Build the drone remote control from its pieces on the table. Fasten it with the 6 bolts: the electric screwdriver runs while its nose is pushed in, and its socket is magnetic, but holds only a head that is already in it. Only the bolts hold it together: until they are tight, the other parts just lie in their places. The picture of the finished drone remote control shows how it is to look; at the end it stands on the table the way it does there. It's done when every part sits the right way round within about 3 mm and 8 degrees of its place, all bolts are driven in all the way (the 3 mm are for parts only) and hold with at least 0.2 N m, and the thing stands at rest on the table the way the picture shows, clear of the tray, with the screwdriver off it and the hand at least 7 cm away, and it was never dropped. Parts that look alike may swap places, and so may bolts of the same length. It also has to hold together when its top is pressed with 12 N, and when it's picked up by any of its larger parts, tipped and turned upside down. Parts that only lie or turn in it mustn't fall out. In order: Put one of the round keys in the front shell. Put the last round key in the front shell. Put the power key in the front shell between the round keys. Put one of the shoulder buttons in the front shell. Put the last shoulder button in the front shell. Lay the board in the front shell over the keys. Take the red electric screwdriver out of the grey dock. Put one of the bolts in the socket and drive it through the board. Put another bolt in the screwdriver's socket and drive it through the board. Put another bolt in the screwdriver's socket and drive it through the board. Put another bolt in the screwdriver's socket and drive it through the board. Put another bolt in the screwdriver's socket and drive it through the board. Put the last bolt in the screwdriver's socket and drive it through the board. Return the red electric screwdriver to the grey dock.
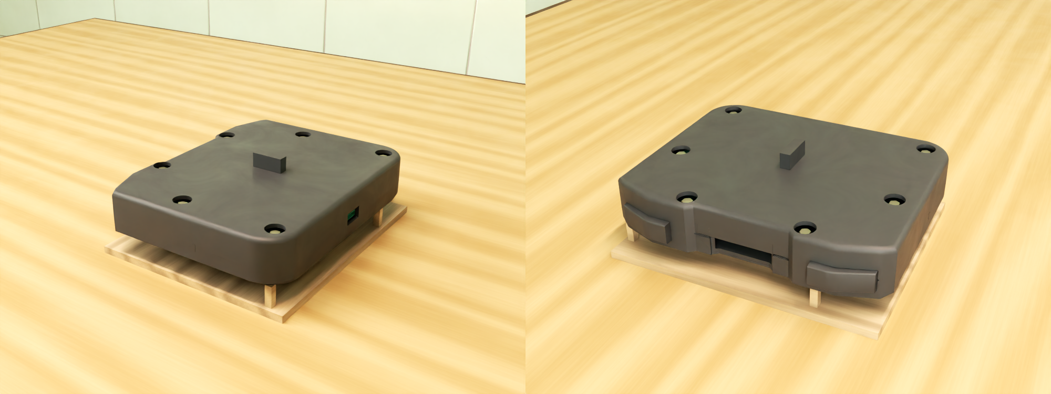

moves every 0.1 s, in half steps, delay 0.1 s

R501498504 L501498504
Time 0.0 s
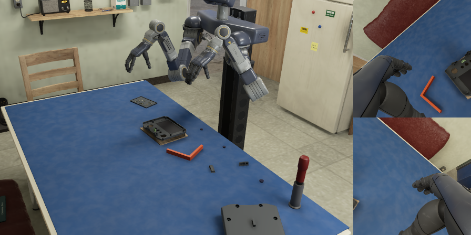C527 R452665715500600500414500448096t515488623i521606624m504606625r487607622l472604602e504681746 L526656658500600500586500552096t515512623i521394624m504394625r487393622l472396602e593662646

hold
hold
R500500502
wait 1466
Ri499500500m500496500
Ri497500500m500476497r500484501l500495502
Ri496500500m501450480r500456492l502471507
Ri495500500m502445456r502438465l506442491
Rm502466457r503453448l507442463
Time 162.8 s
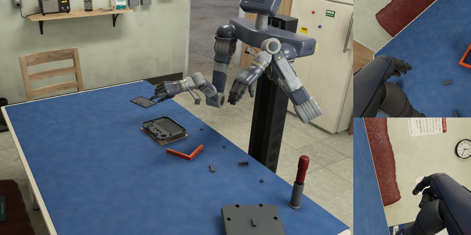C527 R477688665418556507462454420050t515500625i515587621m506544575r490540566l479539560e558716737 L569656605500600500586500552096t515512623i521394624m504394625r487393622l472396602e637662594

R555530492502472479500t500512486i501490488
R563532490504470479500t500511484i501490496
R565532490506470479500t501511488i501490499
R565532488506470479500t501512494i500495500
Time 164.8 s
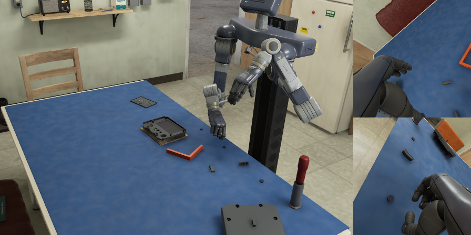C527 R555730646495600493535495406010t518529606i518565608m506543574r490540566l478539559e561717740 L569656605500600500586500552096t515512623i521394624m504394625r487393622l472396602e637662594

R533538494506492491500
R518534501503496495500
R507526505
R501516504
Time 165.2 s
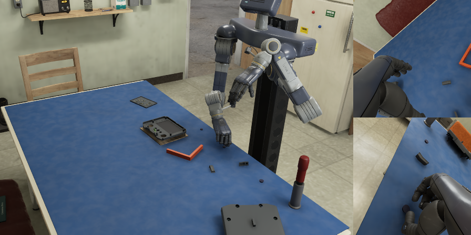C527 R562738645501600498539498408010t518529606i518565608m506543574r490540566l478539559e561717738 L569656605500600500586500552096t515512623i521394624m504394625r487393622l472396602e637662594

R500506502
hold
hold
hold
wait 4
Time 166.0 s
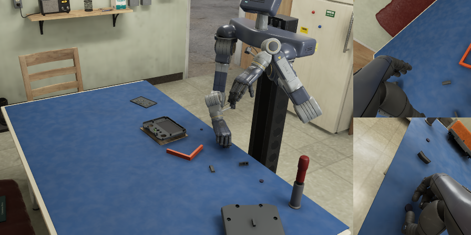C527 R562740645501600498539497408010t518529606i518565608m506543574r490540566l478539559e561717739 L569656605500600500586500552096t515512623i521394624m504394625r487393622l472396602e637662594

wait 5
R500502502
R500508502
R502510502
R502510502
R502508502
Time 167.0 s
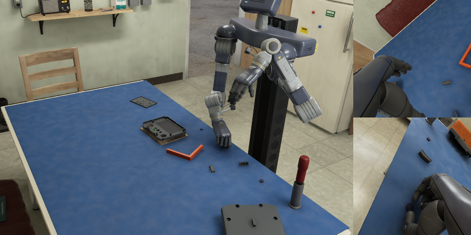C527 R562741645501600498539497408010t518529606i518565608m506543574r490540566l478539559e561717740 L569656605500600500586500552096t515512623i521394624m504394625r487393622l472396602e637662594

hold
hold
Rt500505500i500495500
hold
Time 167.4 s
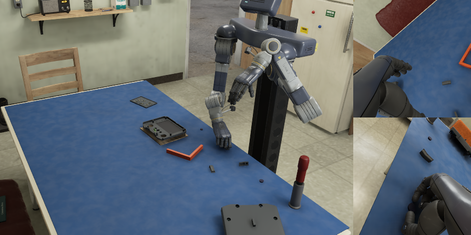C527 R562742645501600498539497408010t518529606i518565608m506543574r490540566l478539559e561717740 L569656605500600500586500552096t515512623i521394624m504394625r487393622l472396602e637662594

Ri500495500
Ri501495500
Rt500498499i500498499
Rt500500499i500498498m500500497r500501498l500501498
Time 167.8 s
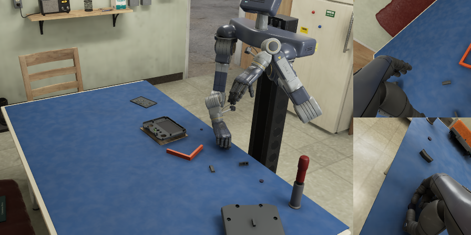C527 R562742645501600498539497408004t518533607i518560609m506543574r490540566l478539559e561717740 L569656605500600500586500552096t515512623i521394624m504394625r487393622l472396602e637662594

Rr500500497l501500497
Rt500503499i500498499m500500497r500500497l501500497
Rm500500497r500500497l501500498
Rm500500497l500501498
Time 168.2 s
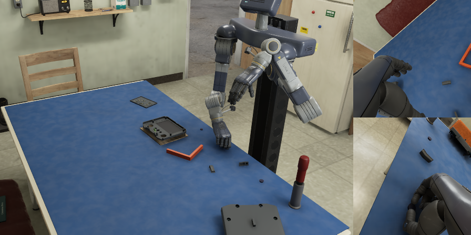C527 R562742645501600498539497408003t518533605i518559607m506543571r490540563l479539556e561717740 L569656605500600500586500552096t515512623i521394624m504394625r487393622l472396602e637662594

Rt500501500m500500497r500501498
Rr500501498
Ri500497499l500500499
hold
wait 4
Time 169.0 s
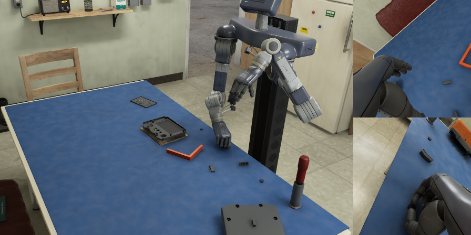C527 R562742645501600498539497408002t518534606i518559607m506543567r490541560l478540554e561717740 L569656605500600500586500552096t515512623i521394624m504394625r487393622l472396602e637662594

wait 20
R500498502
R498494502
R498488502
R498482502t500502499
R494474503500498500500
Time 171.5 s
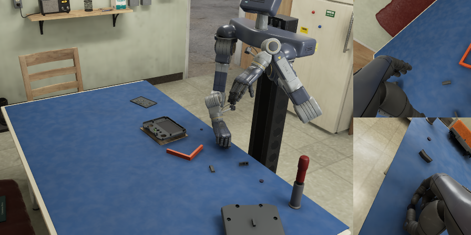C527 R562741645501600498539497408002t518534606i518559607m506543567r490541560l478540554e561717740 L569656605500600500586500552096t515512623i521394624m504394625r487393622l472396602e637662594

R481468508498496502500
R459464520499494504500
R436466530497494505500
R419470535497492507500
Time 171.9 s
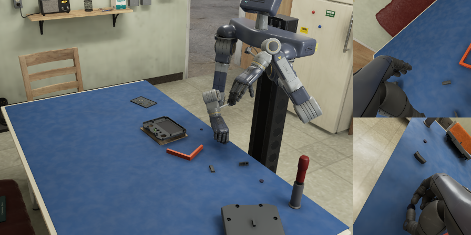C527 R557735646500600497541498409002t518534606i518559607m506543567r490541560l478540554e560717738 L569656605500600500586500552096t515512623i521394624m504394625r487393622l472396602e637662594

R412476539497490507500
R407480538497490507500
R407484538497490507500
R407486538497490507500
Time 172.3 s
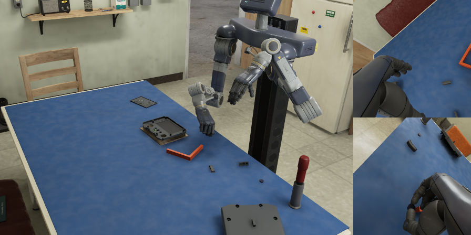C527 R538729654495600494547497412002t518534606i518559607m506543567r490541560l478540554e556716738 L569656605500600500586500552096t515512623i521394624m504394625r487393622l472396602e637662594

R407488538497490507500
R407490536497490507500e468486482
R407490536498490509500
R405492536498490509500
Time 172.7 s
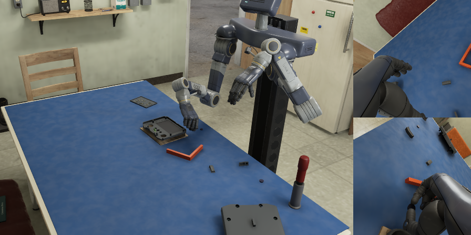C527 R517727662491599491554497416002t518534606i518559607m506543567r490541560l478540554e549714735 L569656605500600500586500552096t515512623i521394624m504394625r487393622l472396602e637662594

R403494538497492507500i500497500
R406496540497492507500
R408500542498490509500t501502499
R412506543498490509500
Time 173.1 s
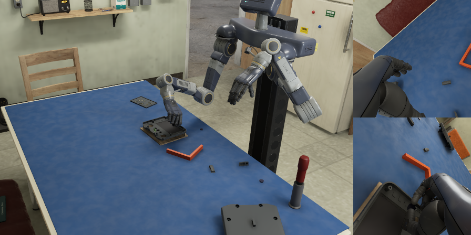C527 R496726670486598488560499420002t518534606i518558608m506543567r490541560l478540554e539710733 L569656605500600500586500552096t515512623i521394624m504394625r487393622l472396602e637662594

R420514539497492507500
R435526531497492505500
R453532519499494504500
R477530508t500502499
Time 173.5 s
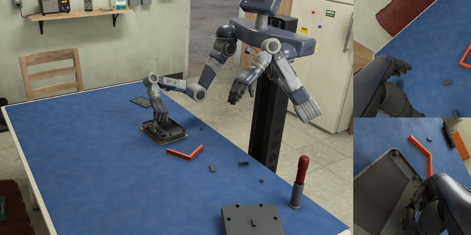C527 R478729678483597485566500424002t518534606i518558608m506543567r490541560l478540554e530705734 L569656605500600500586500552096t515512623i521394624m504394625r487393622l472396602e637662594

R494522503
R502512502
hold
hold
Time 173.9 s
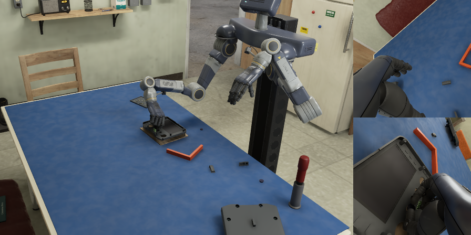C527 R475734679482597485566501425002t518534606i518558608m506543567r490541560l478540554e529705735 L569656605500600500586500552096t515512623i521394624m504394625r487393622l472396602e637662594

hold
hold
hold
hold
hold
R500498502
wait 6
Ri500497498
hold
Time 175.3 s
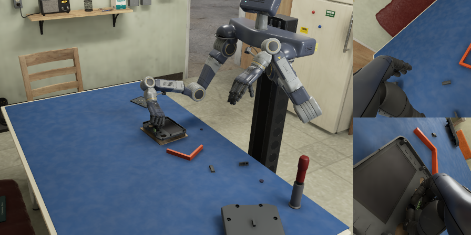C527 R475734679482597485566501425002t518534606i518558608m506543567r490541560l478540554e529705735 L569656605500600500586500552096t515512623i521394624m504394625r487393622l472396602e637662594

hold
hold
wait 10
R500500500
R498502498
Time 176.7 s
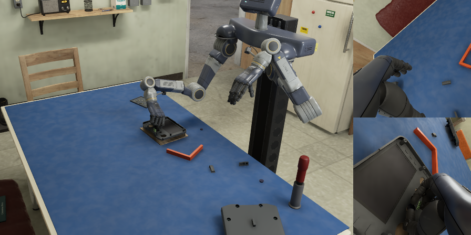C527 R475734679482597485566501425002t518534606i518558608m506543567r490541560l478540554e529705735 L569656605500600500586500552096t515512623i521394624m504394625r487393622l472396602e637662594

R498502498
hold
R500500502500500500500
R500500502505500495500
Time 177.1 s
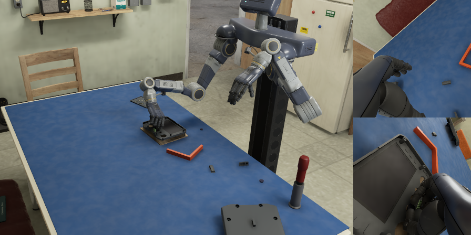C527 R475735678482597485566501425002t518534606i518558608m506543567r490541560l478540554e529704735 L569656605500600500586500552096t515512623i521394624m504394625r487393622l472396602e637662594

R500500502510500488500
R500500500513500483500
R498502500517500483500
R498502500517500483500
